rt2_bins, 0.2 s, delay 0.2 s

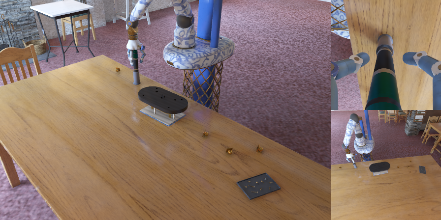R 376 -126 153, 0 2 -100, 86 -50 -1, 58, tips 0 -37 147, 32 19 146, -32 18 147. Base. Camera 1458 1300 933, -58 -61 -54, -73 69 0

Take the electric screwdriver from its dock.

0 128 128 128 128 128 128 174 128 130 128 126 127 128 130 127 128 128 128 128
